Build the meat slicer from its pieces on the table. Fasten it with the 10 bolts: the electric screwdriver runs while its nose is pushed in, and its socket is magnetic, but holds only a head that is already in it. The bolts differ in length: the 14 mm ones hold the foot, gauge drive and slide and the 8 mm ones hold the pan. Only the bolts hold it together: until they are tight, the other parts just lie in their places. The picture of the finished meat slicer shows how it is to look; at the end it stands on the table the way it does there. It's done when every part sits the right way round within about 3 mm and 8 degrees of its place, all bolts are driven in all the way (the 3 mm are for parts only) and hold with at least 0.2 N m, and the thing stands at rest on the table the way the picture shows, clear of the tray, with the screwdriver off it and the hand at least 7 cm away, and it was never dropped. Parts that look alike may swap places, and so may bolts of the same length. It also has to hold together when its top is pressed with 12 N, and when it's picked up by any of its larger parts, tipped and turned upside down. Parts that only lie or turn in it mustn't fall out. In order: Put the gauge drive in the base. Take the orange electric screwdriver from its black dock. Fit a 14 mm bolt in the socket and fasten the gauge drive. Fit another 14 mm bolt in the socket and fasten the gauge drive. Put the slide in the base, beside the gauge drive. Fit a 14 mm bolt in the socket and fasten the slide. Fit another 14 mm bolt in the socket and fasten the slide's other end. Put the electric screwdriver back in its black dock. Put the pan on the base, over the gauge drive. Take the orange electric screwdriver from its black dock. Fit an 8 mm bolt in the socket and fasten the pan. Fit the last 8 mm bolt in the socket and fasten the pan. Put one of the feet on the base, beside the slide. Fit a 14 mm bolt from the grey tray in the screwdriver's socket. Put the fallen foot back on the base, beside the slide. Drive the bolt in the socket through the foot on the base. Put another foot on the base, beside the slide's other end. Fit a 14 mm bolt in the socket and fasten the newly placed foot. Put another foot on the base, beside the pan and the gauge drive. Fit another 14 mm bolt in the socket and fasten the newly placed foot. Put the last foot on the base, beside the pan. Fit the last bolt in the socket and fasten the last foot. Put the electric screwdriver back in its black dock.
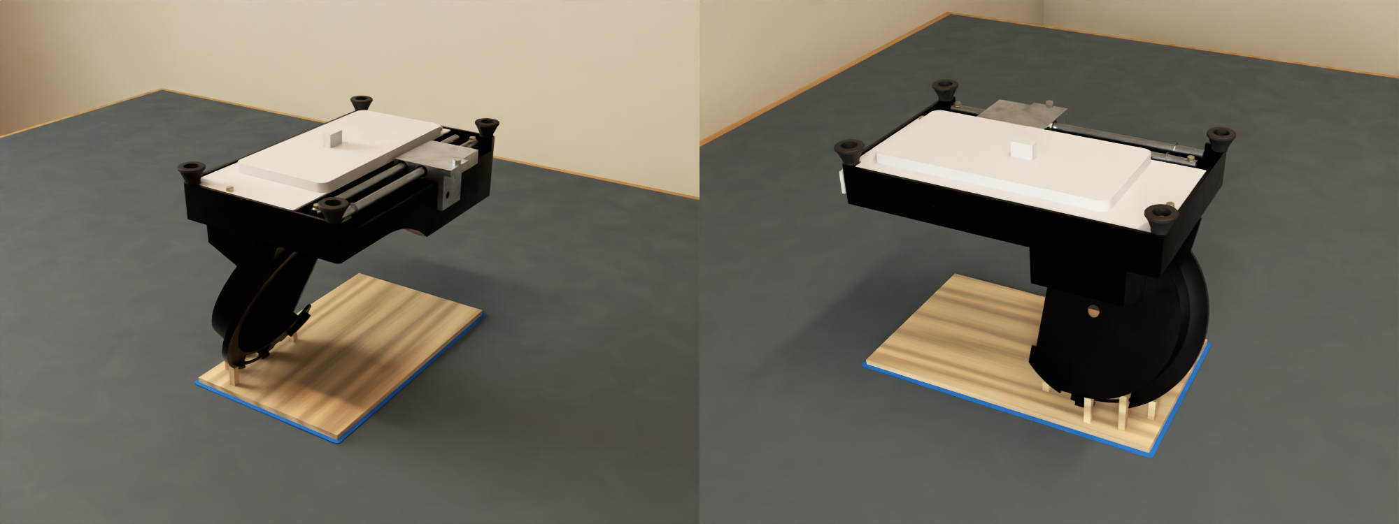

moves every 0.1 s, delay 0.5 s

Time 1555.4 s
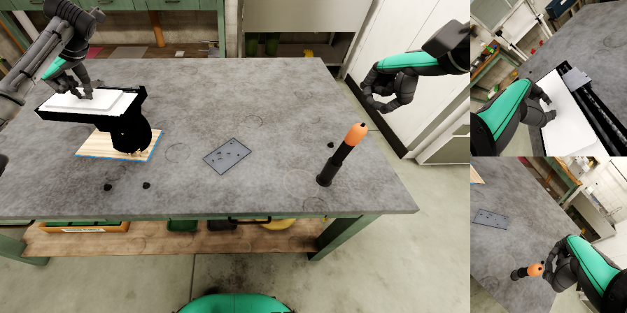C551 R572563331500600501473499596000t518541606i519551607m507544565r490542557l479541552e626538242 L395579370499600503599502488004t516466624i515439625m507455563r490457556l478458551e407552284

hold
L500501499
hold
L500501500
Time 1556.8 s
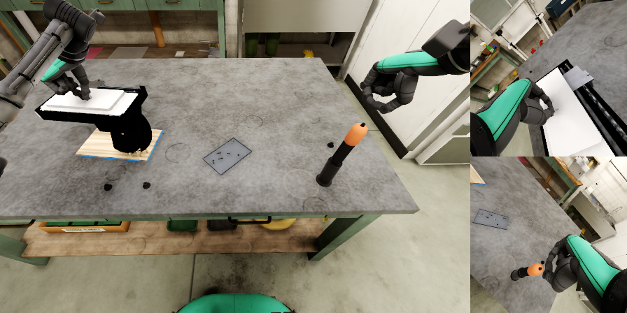C551 R572563331500600501473499596000t518541606i519551607m507544565r490542557l479541552e626538242 L395579369499600503599502488000t516457622i517447623m507455563r490457556l478458551e406553283

hold
hold
Li502510496
hold
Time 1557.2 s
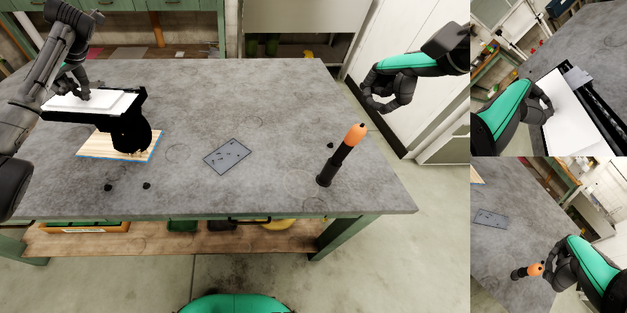C551 R572563332500600501473499596000t518541606i519551607m507544565r490542557l479541552e626538242 L395580370499600503599502488000t515457622i517447623m507455563r490457556l478458551e411559284

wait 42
L500498500501501499500
L499496498502502499500
L499498498
L500502499
hold
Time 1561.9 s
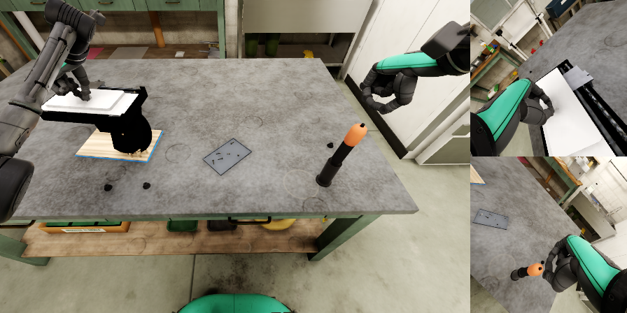C551 R572563332500600501473499596000t518541606i519551607m507544565r490542557l479541552e626538242 L395580370498600503599502488000t515457622i517447623m507455563r490457556l478458551e411559284

L500499500
hold
hold
hold
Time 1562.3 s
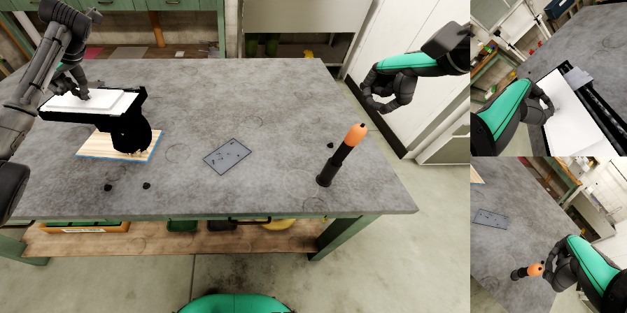C551 R572563332500600501473499596000t518541606i519551607m507544565r490542557l479541552e626538242 L395579369499600505599501487000t515457622i517447623m507455563r490457556l478458551e410560283

hold
hold
hold
hold
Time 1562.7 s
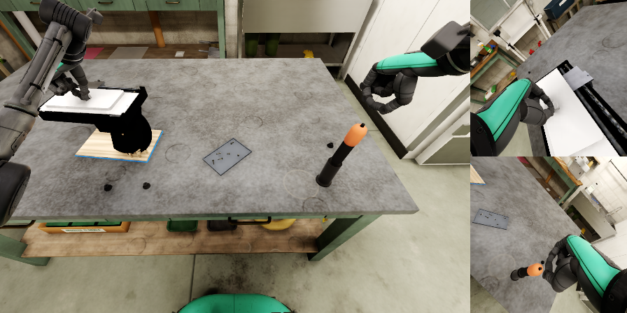C551 R572563332500600501473499596000t518541606i519551607m507544565r490542557l479541552e626538242 L395579369499600505599501487000t515457622i517447623m507455563r490457556l478458551e410560283

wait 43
L500498499501501500500
L499496497501502501500
hold
hold
L500502500
L500503500
hold
L500501499
